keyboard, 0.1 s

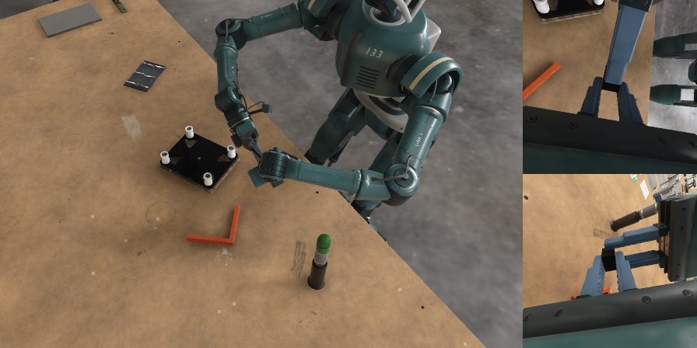R 7 1084 890, 48 50 -72, 3 -83 -56, 18. L 20 1090 867, -3 83 55, 88 -24 42, 23. Base. Camera 1256, 0 78 62, 100 0 0

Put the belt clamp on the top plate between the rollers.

R> x8 L> f1 z15
